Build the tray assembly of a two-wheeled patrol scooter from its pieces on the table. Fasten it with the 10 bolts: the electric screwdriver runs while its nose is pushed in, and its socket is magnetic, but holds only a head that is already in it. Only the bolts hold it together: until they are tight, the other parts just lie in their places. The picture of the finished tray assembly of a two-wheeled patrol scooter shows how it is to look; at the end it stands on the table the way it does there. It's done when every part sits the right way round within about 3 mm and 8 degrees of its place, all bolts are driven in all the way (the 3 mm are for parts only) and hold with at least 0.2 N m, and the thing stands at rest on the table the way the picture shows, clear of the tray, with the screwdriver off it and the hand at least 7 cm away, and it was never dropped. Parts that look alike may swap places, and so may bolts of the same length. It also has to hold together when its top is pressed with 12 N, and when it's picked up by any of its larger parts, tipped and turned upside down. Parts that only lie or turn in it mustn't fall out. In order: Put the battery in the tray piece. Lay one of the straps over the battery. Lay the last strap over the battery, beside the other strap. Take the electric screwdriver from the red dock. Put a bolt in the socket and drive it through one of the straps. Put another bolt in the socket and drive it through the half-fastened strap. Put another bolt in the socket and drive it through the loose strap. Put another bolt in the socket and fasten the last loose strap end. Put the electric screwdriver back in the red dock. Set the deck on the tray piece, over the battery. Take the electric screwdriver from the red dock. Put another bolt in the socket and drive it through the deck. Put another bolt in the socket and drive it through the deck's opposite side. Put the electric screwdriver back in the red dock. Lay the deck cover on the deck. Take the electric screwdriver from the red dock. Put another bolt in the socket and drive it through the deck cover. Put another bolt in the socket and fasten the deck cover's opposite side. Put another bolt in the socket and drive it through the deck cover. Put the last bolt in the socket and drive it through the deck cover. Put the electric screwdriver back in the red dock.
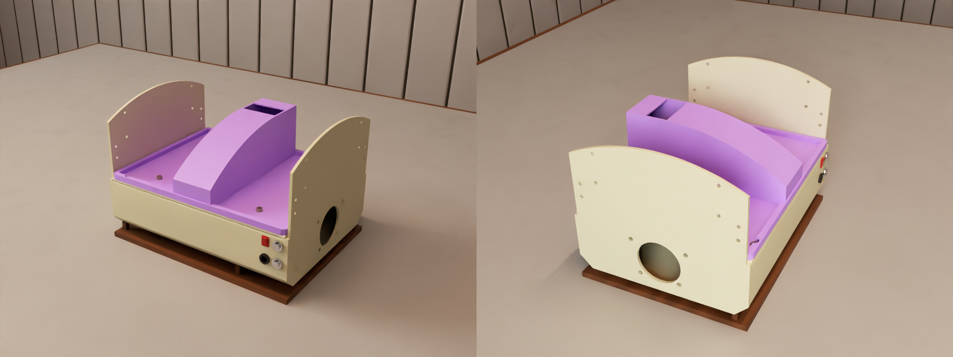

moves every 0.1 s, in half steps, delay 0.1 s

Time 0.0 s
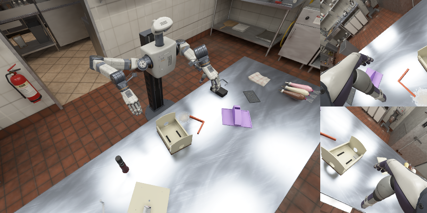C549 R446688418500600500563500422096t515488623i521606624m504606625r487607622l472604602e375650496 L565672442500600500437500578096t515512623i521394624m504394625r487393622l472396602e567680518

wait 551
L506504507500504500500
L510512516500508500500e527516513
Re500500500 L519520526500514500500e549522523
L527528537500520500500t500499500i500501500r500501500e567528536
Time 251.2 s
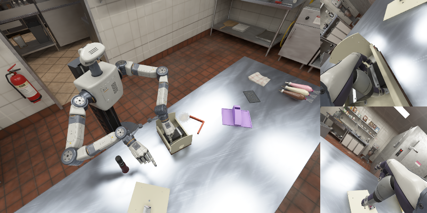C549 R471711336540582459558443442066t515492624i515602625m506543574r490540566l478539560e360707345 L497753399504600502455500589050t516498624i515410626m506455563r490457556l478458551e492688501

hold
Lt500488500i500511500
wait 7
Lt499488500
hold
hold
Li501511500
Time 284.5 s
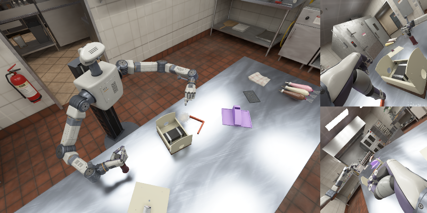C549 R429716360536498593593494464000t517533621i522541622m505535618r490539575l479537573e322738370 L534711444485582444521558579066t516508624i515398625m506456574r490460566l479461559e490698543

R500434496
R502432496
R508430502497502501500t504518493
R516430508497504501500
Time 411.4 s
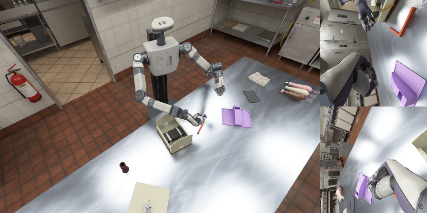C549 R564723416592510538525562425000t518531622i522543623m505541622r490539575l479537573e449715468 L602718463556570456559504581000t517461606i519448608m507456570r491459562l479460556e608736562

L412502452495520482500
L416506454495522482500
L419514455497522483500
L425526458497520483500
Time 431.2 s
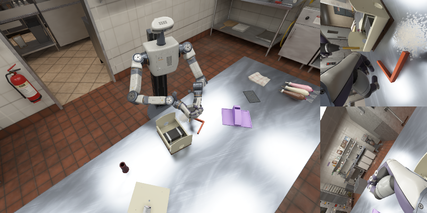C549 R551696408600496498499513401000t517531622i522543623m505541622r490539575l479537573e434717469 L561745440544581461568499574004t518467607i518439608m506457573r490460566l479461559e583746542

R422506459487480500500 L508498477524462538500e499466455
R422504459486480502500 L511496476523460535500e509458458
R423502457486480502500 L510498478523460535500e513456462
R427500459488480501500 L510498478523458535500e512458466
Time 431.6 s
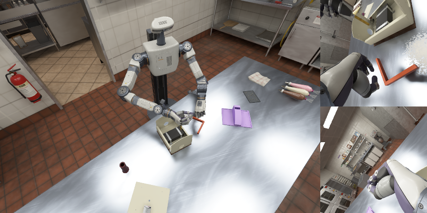C549 R534697400599496513514502401000t518531622i522543623m505541622r490539575l479537573e418702466 L562745436526596488544499590004t518467607i518439608m506457574r490460566l479461559e581739532

R436506468490482502500e488454497 L512500479521458534500e511460468
R448514475490484502500 L510500478522456533500e514458471
R462528482492488503500 L512500479522456533500e506462472
R475532488495492502500 L509500480520456532500
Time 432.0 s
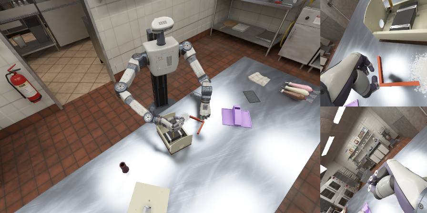C549 R521700393597497526526495403000t518531622i522543623m505541622r490539575l479537573e415692465 L564745432502600510514490599004t518467607i518439608m506457574r490460566l479461559e584730525

R486542496 L511502481521454530500
R496544498t501504499 L511504481522454528500
R501542498 L510502483520454527500
R503538499 L509504485519456525500
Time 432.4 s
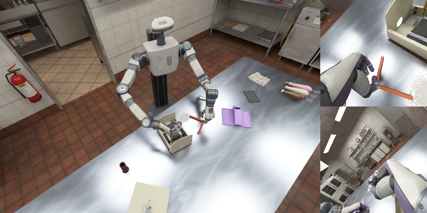C549 R518709392596498528528493404000t518531622i522543623m505541622r490539575l479537573e416695465 L565746429473594522484474595004t518467607i518439608m506457574r490460566l479461559e581724519

R501532503 L509502485517464521500
R500524504 L506500487512472517500
R500514504 L505500494508480511500
R501506503 L503502499506486505500
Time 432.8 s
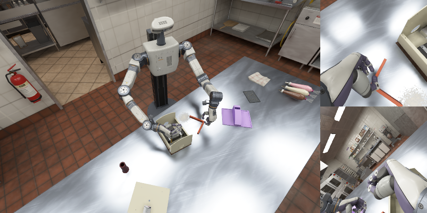C549 R518716393596498528528493404000t518531622i522543623m505541622r490539575l479537573e418700466 L566746425453585523465459584004t518467607i518439608m506457574r490460566l479461559e578719514

L502500501
R500500500
hold
hold
hold
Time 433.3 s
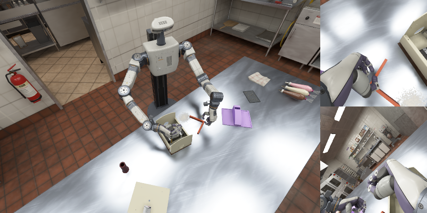C549 R518716393596498528528493404000t518531622i522543623m505541622r490539575l479537573e418701466 L566746425452585522463457583004t518467607i518439608m506457574r490460566l479461559e577719514

hold
hold
hold
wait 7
Rt500504499
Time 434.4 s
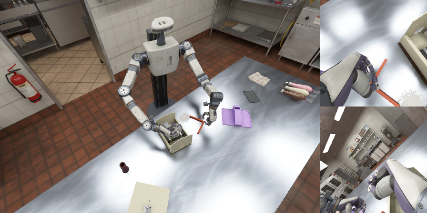C549 R518716393596498528528493404000t518531622i522543623m505541622r490539575l479537573e418700466 L566746425452585522463457583004t518467607i518439608m506457574r490460566l479461559e577719514

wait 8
Rt501504500
hold
hold
hold
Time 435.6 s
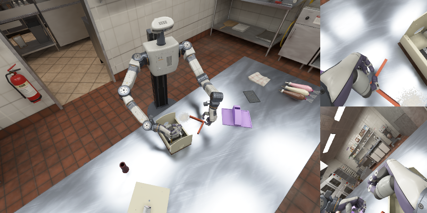C549 R518716393596498528528493404000t517531623i522543623m505541622r490539575l479537573e418700466 L566746425452585522463457583004t518467607i518439608m506457574r490460566l479461559e577719514

Rt501505499
hold
hold
hold
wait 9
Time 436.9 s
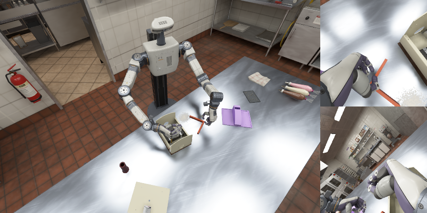C549 R518716393596498528528493404000t517531623i522543623m505541622r490539575l479537573e418700466 L566746425452585522463457583004t518467607i518439608m506457574r490460566l479461559e577719514

hold
R499500502
R498504504
R498506504
R499504502
R500502500
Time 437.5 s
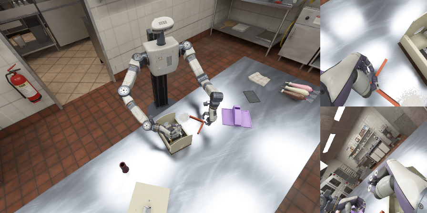C549 R518717393596498528528493404000t517531623i522543623m505541622r490539575l479537573e418701466 L566746425452585522463457583004t518467607i518439608m506457574r490460566l479461559e577719514

R500502500
R500502500
hold
hold
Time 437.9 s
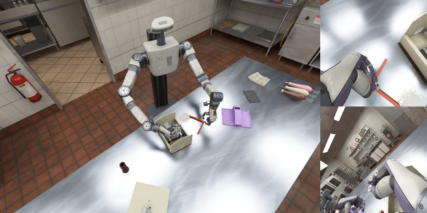C549 R518718393596498528528493404000t517531623i522543623m505541622r490539575l479537573e418702466 L566746425452585522463457583004t518467607i518439608m506457574r490460566l479461559e577719514

hold
hold
hold
hold
Rt502505499
hold
hold
Rt501505499
hold
hold
hold
R501500503
hold
hold
R500498500
hold
hold
hold
hold
hold
hold
hold
Ri499498499
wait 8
Rt500505499
hold
hold
hold
hold
hold
R501500503
